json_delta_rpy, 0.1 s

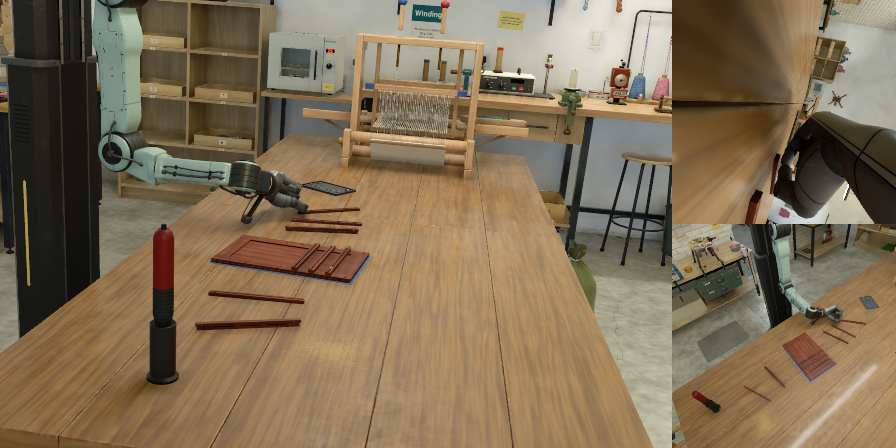R 512 206 18, 74 53 -43, -58 81 0, 0, tips 22 46 128, 25 67 130, 8 53 82, -13 50 73. Base. Camera 1140 -1741 566, -26 93 -28, 96 29 7

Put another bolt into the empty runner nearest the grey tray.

{"arm": {"thumb": {"thumb_x": 0.9, "thumb_y": -0.7, "thumb_z": 0.8}}}
